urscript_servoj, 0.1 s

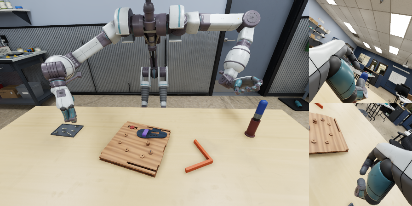R joints 57 57 -33 104 63 -64 1, 722 -332 133, 0 -1 -100, 87 50 -1, 2, tips 24 42 134, 27 74 136, 9 54 93. L joints 72 95 -104 118 110 76 27, 536 562 206, 94 -30 -15, -33 -78 -53, 16, tips 24 -33 133, 26 -84 135, 9 -54 93. Torso joints 467. Base. Camera 1233 127 550, -85 -9 -52, -8 100 -3
servoj([0.9950, 0.9882, -0.5770, 1.8227, 1.1075, -1.1135, 0.0098]) # right
rq_move(251) # right
set_thumb([0.024, 0.042, 0.134]) # right
set_index([0.027, 0.074, 0.136]) # right
set_middle([0.009, 0.054, 0.093]) # right
servoj([1.2615, 1.6548, -1.8214, 2.0587, 1.9251, 1.3230, 0.4760]) # left
rq_move(221) # left
set_thumb([0.024, -0.033, 0.133]) # left
set_index([0.026, -0.084, 0.135]) # left
set_middle([0.009, -0.054, 0.093]) # left
set_torso([0.467])
set_base([0.000, 0.000, 0.0000])

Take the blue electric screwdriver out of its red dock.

servoj([0.9946, 0.9884, -0.5767, 1.8225, 1.1084, -1.1129, 0.0093]) # right
set_index([0.027, 0.075, 0.136]) # right
set_middle([0.009, 0.054, 0.092]) # right
servoj([1.2596, 1.5885, -1.8279, 2.0442, 2.0206, 1.4605, 0.5201]) # left
rq_move(222) # left
set_thumb([0.025, -0.032, 0.133]) # left
set_index([0.026, -0.083, 0.135]) # left
